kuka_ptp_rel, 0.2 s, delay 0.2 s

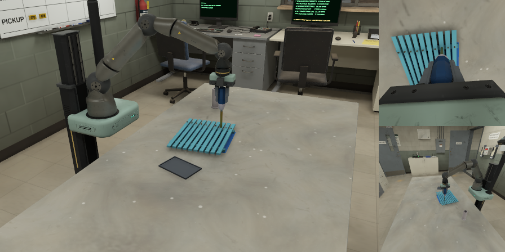R joints -26 39 -17 76 11 67 91, 623 165 169, 0 0 -100, 99 12 0, 33. Torso joints 432. Base. Camera 1155 -1228 725, -41 81 -42, 90 44 -2

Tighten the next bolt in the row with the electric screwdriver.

GRIP(22.6)
